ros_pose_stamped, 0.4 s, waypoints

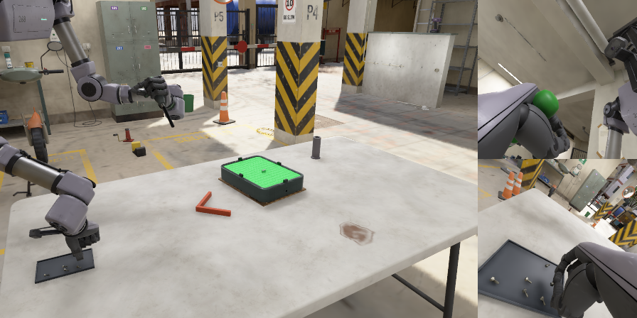R 230 -297 24, 0 1 -100, -21 98 0, 0, tips 15 40 108, 21 50 109, 5 44 65, -12 42 58, -27 39 53. L 361 16 457, -72 -67 17, -54 39 -74, 0, tips 15 -22 123, 19 -28 114, 5 -43 76, -11 -39 75, -27 -36 73. Base. Camera 659 -1131 641, 3 93 -37, 100 -3 -1
right_pose: {position: {x: 0.2304, y: -0.2969, z: 0.0242}, orientation: {x: -0.107, y: 0.994, z: 0.002, w: 0.002}}
right_gripper: {position: 0.0000}
right_thumb: {thumb_x: 0.0151, thumb_y: 0.0398, thumb_z: 0.1078}
right_index: {index_x: 0.0212, index_y: 0.0504, index_z: 0.1094}
right_middle: {middle_x: 0.0050, middle_y: 0.0440, middle_z: 0.0651}
right_ring: {ring_x: -0.0116, ring_y: 0.0419, ring_z: 0.0579}
right_little: {little_x: -0.0275, little_y: 0.0390, little_z: 0.0530}
left_pose: {position: {x: 0.3608, y: 0.0155, z: 0.4569}, orientation: {x: -0.034, y: -0.642, z: 0.550, w: 0.534}}
left_gripper: {position: 0.0000}
left_thumb: {thumb_x: 0.0147, thumb_y: -0.0218, thumb_z: 0.1234}
left_index: {index_x: 0.0189, index_y: -0.0280, index_z: 0.1141}
left_middle: {middle_x: 0.0050, middle_y: -0.0431, middle_z: 0.0762}
left_ring: {ring_x: -0.0110, ring_y: -0.0392, ring_z: 0.0747}
left_little: {little_x: -0.0265, little_y: -0.0363, little_z: 0.0726}
base: {forward: 0.0000, left: 0.0000, turn_left: 0.000}

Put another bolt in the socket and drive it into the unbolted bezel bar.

right_pose: {position: {x: 0.2313, y: -0.2967, z: 0.0262}, orientation: {x: -0.107, y: 0.994, z: 0.002, w: 0.002}}
right_thumb: {thumb_x: 0.0161, thumb_y: 0.0421, thumb_z: 0.1065}
right_index: {index_x: 0.0213, index_y: 0.0466, index_z: 0.1068}
right_middle: {middle_x: 0.0050, middle_y: 0.0440, middle_z: 0.0655}
right_ring: {ring_x: -0.0115, ring_y: 0.0419, ring_z: 0.0578}
right_little: {little_x: -0.0272, little_y: 0.0386, little_z: 0.0532}
left_pose: {position: {x: 0.3609, y: 0.0155, z: 0.4574}, orientation: {x: -0.035, y: -0.644, z: 0.549, w: 0.532}}
left_thumb: {thumb_x: 0.0196, thumb_y: -0.0400, thumb_z: 0.1202}
left_index: {index_x: 0.0179, index_y: -0.0130, index_z: 0.1008}
left_middle: {middle_x: 0.0050, middle_y: -0.0424, middle_z: 0.0725}
left_ring: {ring_x: -0.0110, ring_y: -0.0406, ring_z: 0.0658}
left_little: {little_x: -0.0267, little_y: -0.0373, little_z: 0.0589}
base: {forward: 0.0001, left: 0.0001, turn_left: 0.000}
